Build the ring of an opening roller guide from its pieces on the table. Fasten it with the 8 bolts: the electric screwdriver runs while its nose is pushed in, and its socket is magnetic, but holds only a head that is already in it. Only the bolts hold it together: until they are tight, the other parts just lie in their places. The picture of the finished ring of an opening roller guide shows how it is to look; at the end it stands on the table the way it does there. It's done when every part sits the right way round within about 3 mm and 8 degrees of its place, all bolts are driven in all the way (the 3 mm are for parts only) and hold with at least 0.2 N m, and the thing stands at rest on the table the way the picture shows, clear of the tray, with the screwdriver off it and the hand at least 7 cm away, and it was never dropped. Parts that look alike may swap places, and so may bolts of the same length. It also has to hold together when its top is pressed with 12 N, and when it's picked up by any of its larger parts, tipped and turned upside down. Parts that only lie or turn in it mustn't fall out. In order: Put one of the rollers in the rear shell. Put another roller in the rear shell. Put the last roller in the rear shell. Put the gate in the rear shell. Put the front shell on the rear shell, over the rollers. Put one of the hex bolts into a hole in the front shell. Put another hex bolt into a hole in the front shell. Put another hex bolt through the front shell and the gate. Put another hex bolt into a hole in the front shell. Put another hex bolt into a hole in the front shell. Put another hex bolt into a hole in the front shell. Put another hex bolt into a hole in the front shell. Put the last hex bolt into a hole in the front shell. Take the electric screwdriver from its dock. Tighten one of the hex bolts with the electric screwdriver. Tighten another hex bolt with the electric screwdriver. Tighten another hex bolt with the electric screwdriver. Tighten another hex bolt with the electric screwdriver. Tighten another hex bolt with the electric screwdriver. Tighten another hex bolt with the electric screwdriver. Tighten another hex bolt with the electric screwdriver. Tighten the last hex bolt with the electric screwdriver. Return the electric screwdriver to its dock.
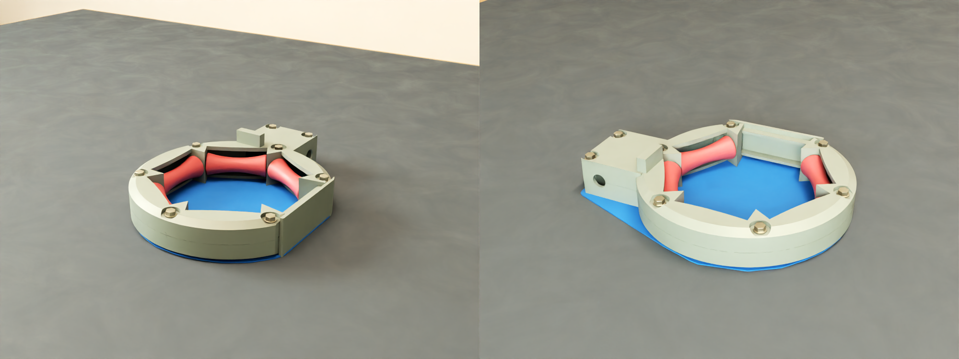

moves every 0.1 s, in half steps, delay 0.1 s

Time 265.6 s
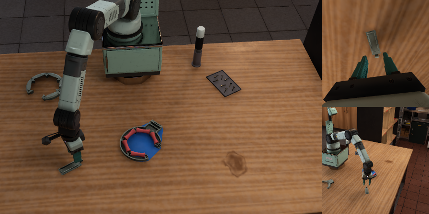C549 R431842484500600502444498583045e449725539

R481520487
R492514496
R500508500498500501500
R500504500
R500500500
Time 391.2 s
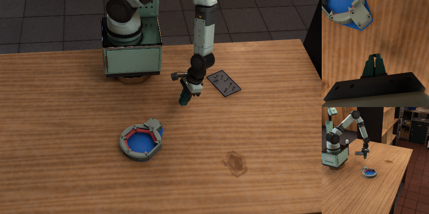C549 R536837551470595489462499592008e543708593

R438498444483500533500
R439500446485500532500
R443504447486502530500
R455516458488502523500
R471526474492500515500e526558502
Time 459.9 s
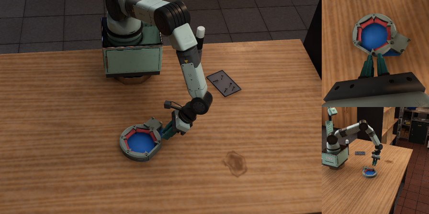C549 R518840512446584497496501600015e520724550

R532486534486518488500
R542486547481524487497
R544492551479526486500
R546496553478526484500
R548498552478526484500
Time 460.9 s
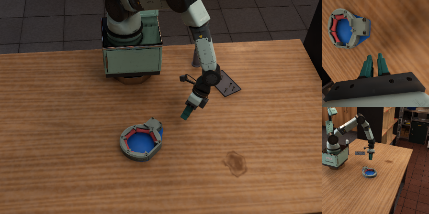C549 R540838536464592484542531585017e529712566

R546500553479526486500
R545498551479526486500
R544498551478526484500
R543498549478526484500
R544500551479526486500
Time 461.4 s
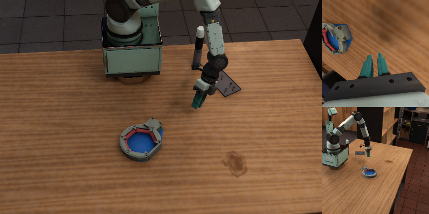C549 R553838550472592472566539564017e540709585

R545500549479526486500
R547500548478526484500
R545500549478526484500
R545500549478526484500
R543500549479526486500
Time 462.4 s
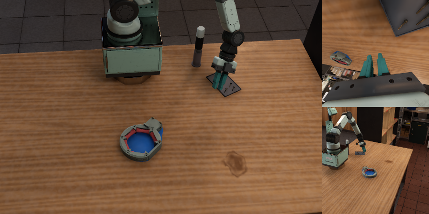C549 R578837577478582448595530506017e554718628

R540500548479526486500
R539500551479526486500
R541502550479526486500
R542508552476526484500
R538516547476524484500
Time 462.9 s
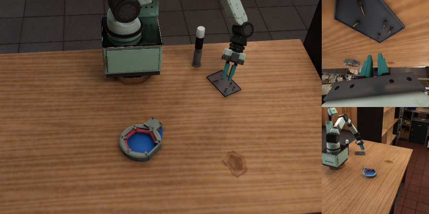C549 R589837591474573438596515477017e556729644

R532526542479524486500
R525536532484520488500
R515544522489514493500e511562503
R509540510494506495500
R505534503
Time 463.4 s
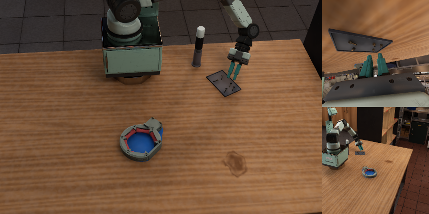C549 R596846600469566432591501459017e558748652

R501524502
R500512500
R500506500
hold
hold
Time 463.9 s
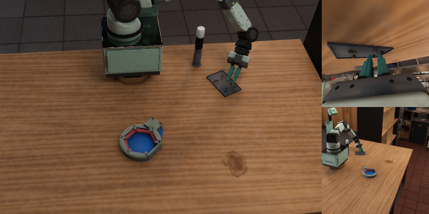C549 R596851600469566431591500459017e559753652

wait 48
R502504499500502500500
R501508497
R499510498
R500510500
R500508500
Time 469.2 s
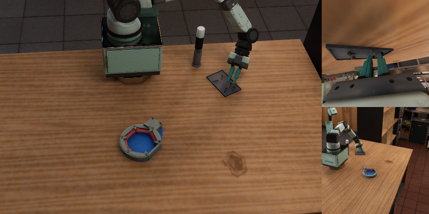C549 R596852600469566432591500458017e559754651

R498506501
R500506500
R500506500
R500500500
hold
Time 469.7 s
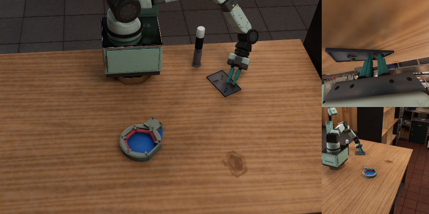C549 R596853600469566432591500458017e559755651

hold
hold
hold
hold
R500500500500500500483
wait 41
R500494500
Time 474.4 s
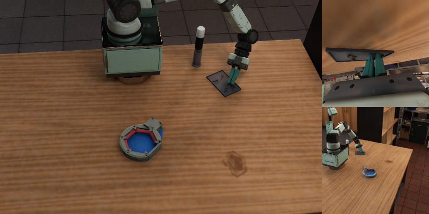C549 R596853600469566432591500458008e559755651

R499486498
R493470492504498501500
R483454480511496501500
R472446465516494499500
R461448449523492499500
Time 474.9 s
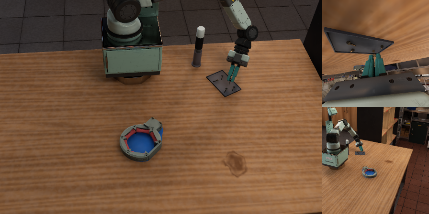C549 R594846597470570435592502460008e559747650

R451460438527490498500
R444476430527488498500
R438484425529488499500
R435490426529490499500
R432494425529490497500
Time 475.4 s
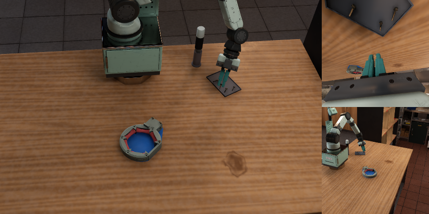C549 R579837579477585452595509472008e555722635

R437498428527488498500
R438500425529488499500
R439502427529490499500
R439502427527490500500
R435502426529490499500
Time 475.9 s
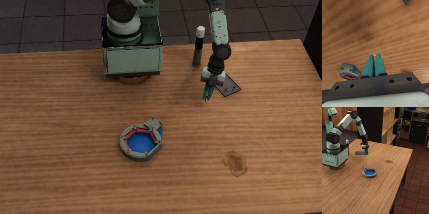C549 R562837559483595474598513485008e547709603

R435502426529490497500
R437500426529488497500
R439500427529488497500
R437502426529490499500
R437502428529490499500
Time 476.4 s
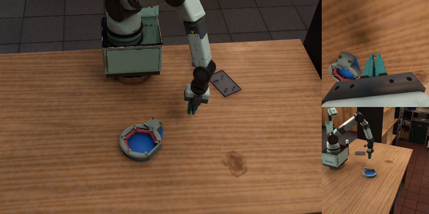C549 R544838539486599498599513499008e525707567

R433498429529488497500e401530412
R434498431527488498500
R435498426527490498500
R434500424529490499500
R435500426529488499500
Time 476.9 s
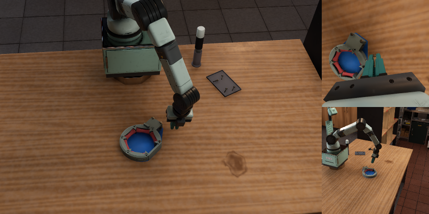C549 R526837519487596523599510513008e500716545

R437498428527488498500
R437498426527488498500
R437500428527490500500
R438502429525490500500
R448510443521492500500
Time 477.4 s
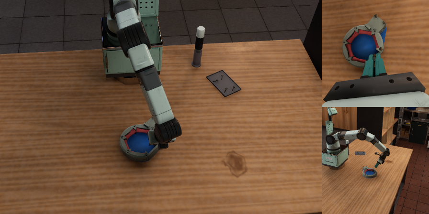C549 R509837499485587547597503525008e488736533

R462520460515494500500
R478528478507496502500
R493528492
R499522498
R499514498
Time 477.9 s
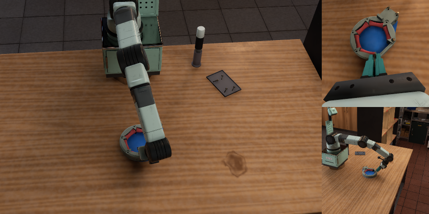C549 R502842492483583554596501528008e487756529

hold
hold
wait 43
R500502500
R502504499
R502506499
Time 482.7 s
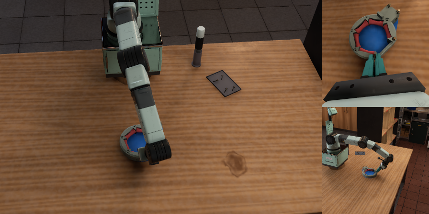C549 R502844492483583554596501528008e488758529

R500506500
R500506500
R499508498
R499508498
R500508500
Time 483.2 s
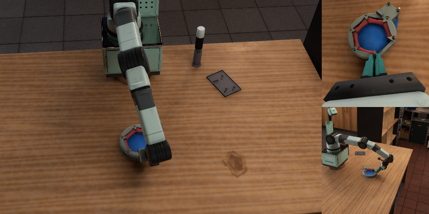C549 R502845492483583554596501528008e488760529

R500510500
R500510500
R500508500
hold
R500500500
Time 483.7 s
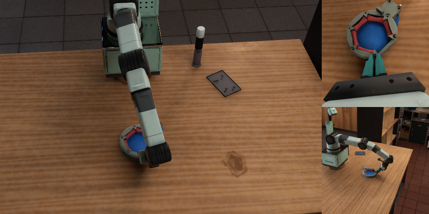C549 R502848491483583554596501528008e488762529

hold
hold
hold
hold
hold
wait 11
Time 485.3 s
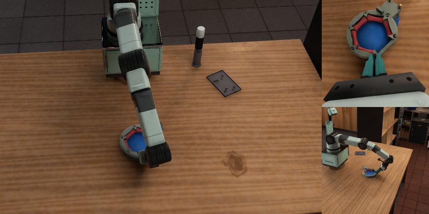C549 R502848491483583554596501528008e488762529

hold
hold
hold
hold
hold
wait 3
